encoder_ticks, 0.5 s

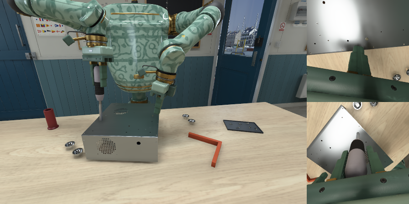R joints 105 35 -108 108 -119 94 -92, 454 -154 252, 6 -6 -100, -68 -73 0, 36. L joints 98 14 -123 78 131 -63 131, 489 50 142, -11 -19 -98, -87 49 0, 0. Torso joints 371. Base. Camera 981 -32 364, -93 13 -35, 14 99 -1
3241,2445,824,3278,690,3113,1002,36,3161,2208,652,2936,3535,1335,3534,0,371,0,0,2048

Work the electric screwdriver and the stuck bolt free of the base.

3252,2453,813,3293,699,3091,892,36,3161,2208,652,2935,3535,1335,3534,0,371,0,0,2048
